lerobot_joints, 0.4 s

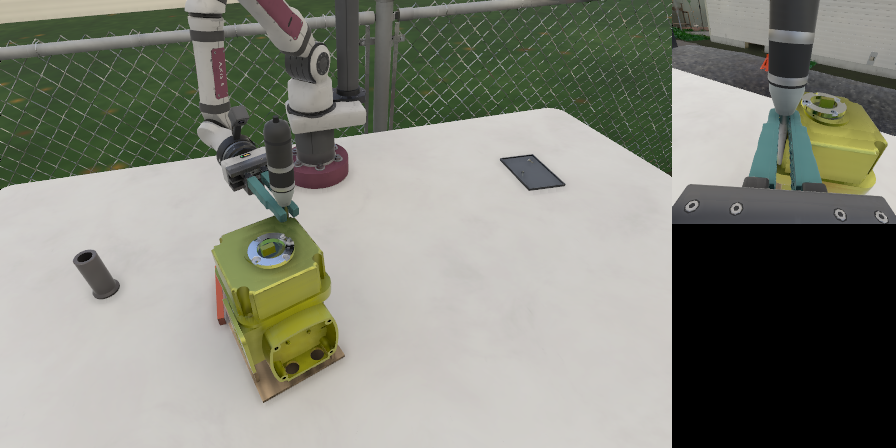R joints 47 36 133 80 93 -19, 414 -113 207, 91 39 -15, 40 -92 1, 10. Camera 866 -125 561, -74 15 -65, 22 97 -4
{"j1.pos": 46.7, "j2.pos": 36.3, "j3.pos": 133.5, "j4.pos": 79.9, "j5.pos": 92.8, "j6.pos": -18.6, "grip.pos": 12}

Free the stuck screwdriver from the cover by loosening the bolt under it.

{"j1.pos": 46.7, "j2.pos": 36.4, "j3.pos": 133.3, "j4.pos": 79.9, "j5.pos": 92.9, "j6.pos": -17.8, "grip.pos": 0}
